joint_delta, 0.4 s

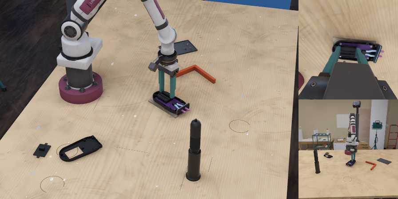R joints -3 33 120 -8 31 -64, 343 18 48, 0 0 -100, 86 -52 0, 44. Camera 686 -1460 1160, -21 77 -60, 96 26 -1

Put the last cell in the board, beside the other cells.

R498500505501495504490
